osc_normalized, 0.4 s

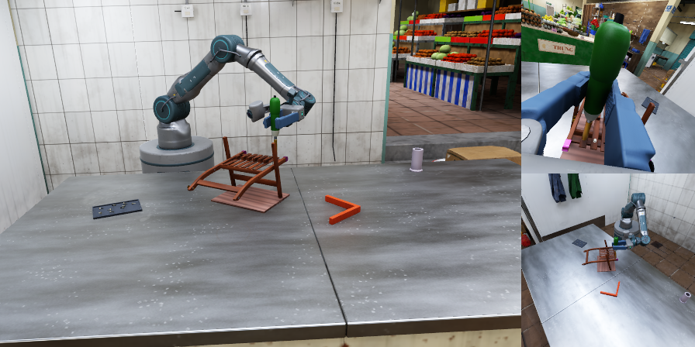R 581 403 252, 82 -56 -10, -57 -82 0, 25. Base. Camera 1924 324 534, -95 3 -32, 5 100 -3

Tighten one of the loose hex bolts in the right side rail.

[-0.002, 0.004, -0.013, 0.000, 0.000, 0.000, 1.00, 0.000, 0.000, 0.000]
